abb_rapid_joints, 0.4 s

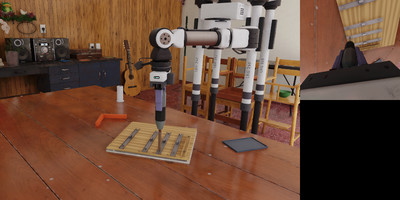R joints -47 92 91 79 -92 -90 35, 834 82 194, -1 1 -100, -92 -39 0, 34. Torso joints 687. Base. Camera 1497 557 439, -76 -60 -27, -62 78 2
MoveAbsJ [-47.0,91.9,90.7,79.0,-91.5,-90.4,35.2], vmax, fine, tool0;
g_MoveTo 33.6;
Set_torso [687.0];
Set_base [0.0,0.0,0.0];

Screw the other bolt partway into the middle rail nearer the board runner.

MoveAbsJ [-47.1,91.9,90.6,79.2,-91.5,-90.4,35.1], vmax, fine, tool0;
g_MoveTo 0.0;
Set_base [0.1,0.0,0.0];
